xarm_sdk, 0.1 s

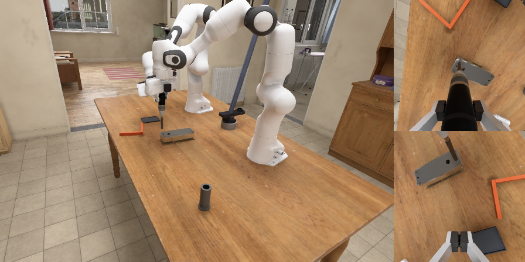R 422 -191 175, -1 48 -88, 89 -39 -22, 3. L 464 -11 251, 0 0 -100, -92 -39 0, 37. Camera 879 1028 630, -47 -76 -45, -87 50 6
right.set_servo_cartesian([421.8, -191.4, 175.3, -165.8, -25.2, 60.0])
right.set_gripper_position(27)
left.set_servo_cartesian([463.8, -10.7, 251.0, -179.9, 0.0, -67.4])
left.set_gripper_position(394)

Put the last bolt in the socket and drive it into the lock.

right.set_servo_cartesian([417.0, -175.8, 171.6, -154.3, -23.9, 41.2])
right.set_gripper_position(3)
left.set_servo_cartesian([463.9, -10.6, 252.2, -179.9, 0.0, -67.4])
left.set_gripper_position(288)
